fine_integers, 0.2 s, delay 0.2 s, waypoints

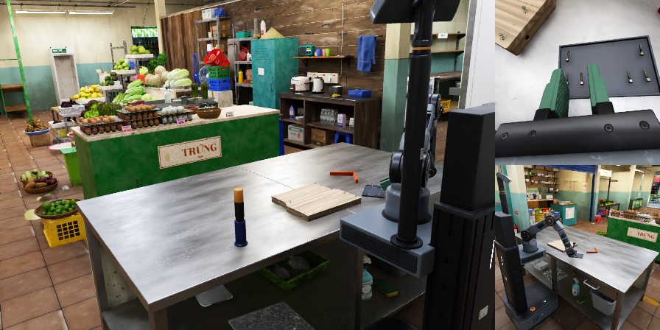R 385 -294 813, 69 55 -47, 62 -78 0, 26. Base. Camera -700 1111 1415, 81 -51 -28, -54 -84 -4
38476,-29448,81263,-23004,-8057,-13837,2595,0,0,0

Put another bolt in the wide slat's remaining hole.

38507,-29546,80771,-23068,-8053,-13822,2595,4,-1,-3
